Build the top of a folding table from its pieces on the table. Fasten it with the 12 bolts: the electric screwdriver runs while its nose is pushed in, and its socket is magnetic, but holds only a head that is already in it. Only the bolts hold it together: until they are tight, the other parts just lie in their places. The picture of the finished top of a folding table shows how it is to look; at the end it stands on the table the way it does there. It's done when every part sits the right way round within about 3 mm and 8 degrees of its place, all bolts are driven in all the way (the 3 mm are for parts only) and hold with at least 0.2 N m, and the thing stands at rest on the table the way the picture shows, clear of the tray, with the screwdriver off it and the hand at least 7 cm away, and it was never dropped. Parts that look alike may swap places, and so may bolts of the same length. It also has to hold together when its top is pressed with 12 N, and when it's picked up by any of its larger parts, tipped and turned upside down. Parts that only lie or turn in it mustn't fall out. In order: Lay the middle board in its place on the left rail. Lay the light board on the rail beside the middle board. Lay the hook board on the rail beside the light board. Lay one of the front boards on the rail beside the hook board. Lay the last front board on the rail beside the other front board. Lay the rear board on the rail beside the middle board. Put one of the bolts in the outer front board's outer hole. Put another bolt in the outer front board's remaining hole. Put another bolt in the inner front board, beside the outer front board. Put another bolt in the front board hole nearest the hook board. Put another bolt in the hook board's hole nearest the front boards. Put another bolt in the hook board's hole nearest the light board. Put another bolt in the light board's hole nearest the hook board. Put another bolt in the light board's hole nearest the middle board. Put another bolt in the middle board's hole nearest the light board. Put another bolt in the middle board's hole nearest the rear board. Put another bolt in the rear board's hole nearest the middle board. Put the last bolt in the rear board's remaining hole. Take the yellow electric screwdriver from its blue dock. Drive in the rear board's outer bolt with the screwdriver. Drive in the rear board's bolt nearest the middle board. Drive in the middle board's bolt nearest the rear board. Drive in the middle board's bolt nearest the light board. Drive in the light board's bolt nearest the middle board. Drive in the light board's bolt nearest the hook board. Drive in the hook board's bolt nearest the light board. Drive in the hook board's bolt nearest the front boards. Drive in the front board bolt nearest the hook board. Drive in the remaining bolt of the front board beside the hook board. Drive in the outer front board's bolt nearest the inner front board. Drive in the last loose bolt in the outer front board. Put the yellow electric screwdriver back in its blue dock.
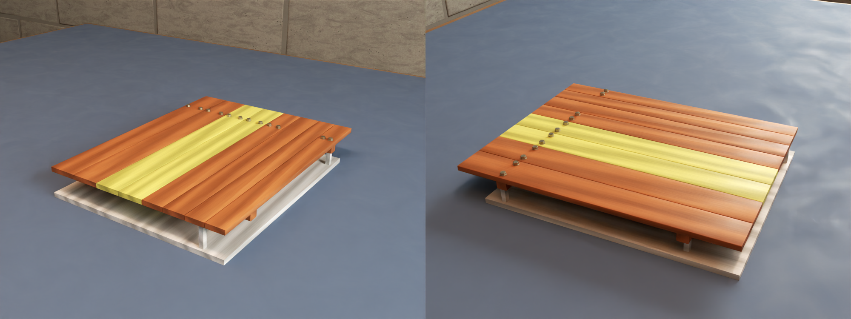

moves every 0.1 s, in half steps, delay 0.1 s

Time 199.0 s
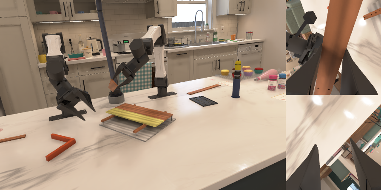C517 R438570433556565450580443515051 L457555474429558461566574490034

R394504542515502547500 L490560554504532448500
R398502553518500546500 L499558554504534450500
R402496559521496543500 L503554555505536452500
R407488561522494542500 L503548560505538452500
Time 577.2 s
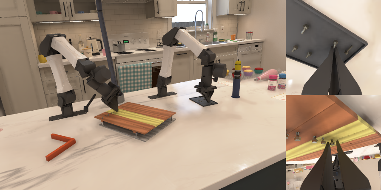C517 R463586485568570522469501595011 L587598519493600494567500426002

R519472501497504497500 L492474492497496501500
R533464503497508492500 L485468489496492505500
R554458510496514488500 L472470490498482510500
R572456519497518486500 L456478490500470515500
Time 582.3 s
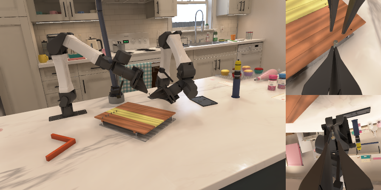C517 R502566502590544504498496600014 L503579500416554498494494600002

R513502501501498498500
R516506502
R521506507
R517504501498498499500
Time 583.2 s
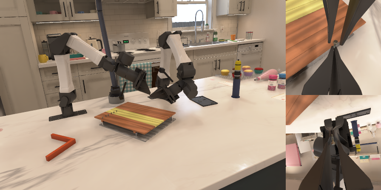C517 R505568502590543505496496600014 L503579500416554498494494600002

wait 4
R504498502501500498497
hold
R504500506500500500497
R503500503500500500497
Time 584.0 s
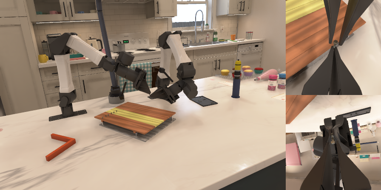C517 R506568502590543505497496600010 L503579500416554498494494600002

hold
R501500503500500500497
hold
R502500501
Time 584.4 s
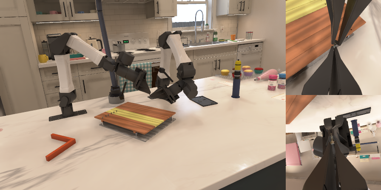C517 R506568502590543505497496600006 L503579500416554498494494600002

R502500501500500500507
hold
hold
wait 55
L498498499500500500514
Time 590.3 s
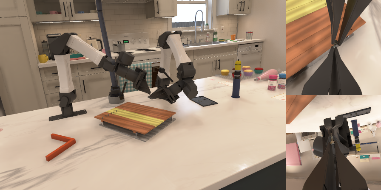C517 R506568502590543505497496600006 L503579500416554498494494600002

L498498499500500500507
hold
hold
R500496500 L503498499
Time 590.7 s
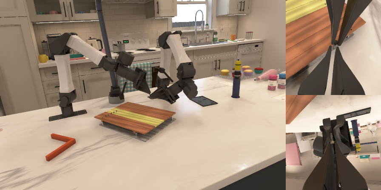C517 R506568502590543505497496600006 L503579500416554498494494600008

R494492498 L510498502
R484492498497498501500 L517494505498502499500
R469494491495496502500 L526490506494504498500
R452504480492492510500 L528490510487510495500
R436520467488486519500 L532492516476516490500
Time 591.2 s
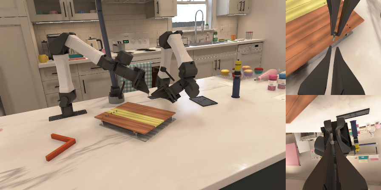C517 R503567501590544505496498600006 L506578501416554498495496600008

R420532462487480525500 L532500522467524486500
R410538462488476528500 L529510529460530481500
R403536468490472528500 L527516533455534479500
R400530474494470526500 L527516533455536479500
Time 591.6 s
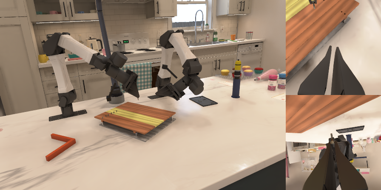C517 R488572494581557511483504598006 L511578505421561499511517598008

R406526482499472519500 L532518533456538480500
R420524488501478513500 L536520532458540480500
R442526493502484510500 L542522530459540479500
R466528492501490507500 L542524528459540479500
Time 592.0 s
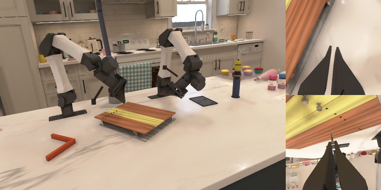C517 R470578490569568524465503594006 L518581511430571498539541582008

R482524490 L544526525462542478500
R492518492 L545524523464544476500
R495512496 L547520522466546477500
L549518523466546477500
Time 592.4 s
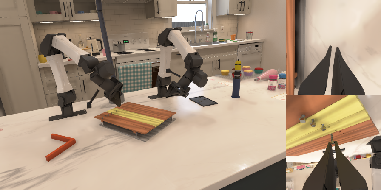C517 R466582488566570527461502592006 L526586516440580497566551554008

L552518522469548476500
L556518521471548477500
L557516519473550476500
L558514518475550477500
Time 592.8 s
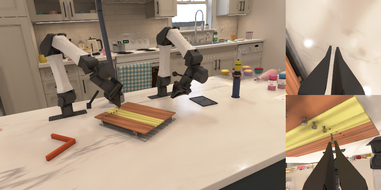C517 R466582488566570527461501592006 L536590521452588497586548518008

L559510514478552476500
L562508513480552476500
L562504513481552477500
L560502512484552476500
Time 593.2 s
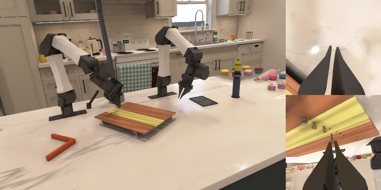C517 R466582488566570527461501592006 L548592524466594497592533479008

L562498508487554475500
L560496506488556476500
L560494506490556476500
L559490509495554476500
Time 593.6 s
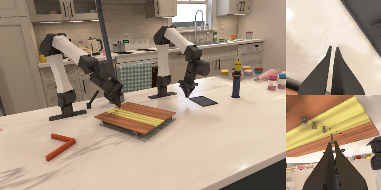C517 R466582488566570527461501592006 L560592525481598498581515443008

L554490510497552477500
L544496508500546480500
L534508508500536485500
L524522506502526490500
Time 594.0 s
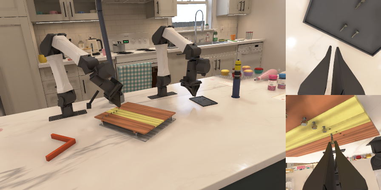C517 R466582488566570527461501592006 L570590527495600500557503418008

L515526506502514494505
L507522503
L504516502
L502510501502502501497
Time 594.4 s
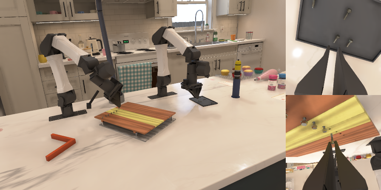C517 R466582488566570527461501592006 L574594528500600501547501412013

L501506503
hold
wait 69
L504504502
R499502497 L504510502
